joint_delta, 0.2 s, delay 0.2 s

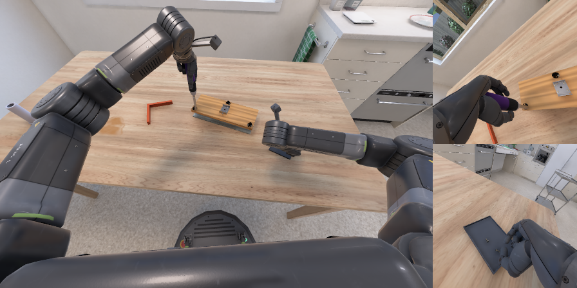R joints 66 52 -86 120 38 -115 166, 415 -311 35, 30 -5 -95, -9 -100 2, 1, tips 18 35 106, 18 59 108, 7 43 74, -10 40 66, -21 39 60. L joints 87 15 -68 71 50 -86 46, 635 60 205, -7 6 -100, -100 6 8, 34, tips 14 -22 125, 24 -71 126, 6 -71 125, -10 -40 66, -21 -39 59. Torso joints 248. Base. Head -3 53. Camera 105 -6 563, 54 -3 -84, -6 -100 0

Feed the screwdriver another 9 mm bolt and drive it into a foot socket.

R500500500500500500500501t500500500i500500500m500500500r500500500l500500500 L498500499500500501500499t501499499i500500500m500500500r501500501l500500500 B500500500
